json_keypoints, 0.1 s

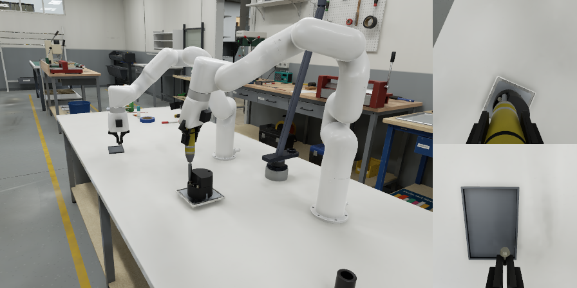R 511 -653 827, 0 0 -100, -98 19 0, 4. L 426 -21 1000, 9 -24 -97, -92 -40 2, 37. Camera 909 894 1305, -52 -80 -30, -84 54 3
{"right": {"points": [510.6, -653.5, 947.2, 522.4, -655.6, 827.2, 498.9, -651.2, 827.2]}, "left": {"points": [415.7, 7.4, 1116.1, 400.2, -32.6, 1000.5, 452.1, -10.1, 999.6]}}

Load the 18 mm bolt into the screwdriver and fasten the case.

{"right": {"points": [510.7, -653.6, 947.2, 520.5, -655.3, 827.2, 500.8, -651.6, 827.2]}, "left": {"points": [414.6, 8.1, 1110.8, 416.6, -25.2, 995.1, 435.4, -17.1, 994.9]}}
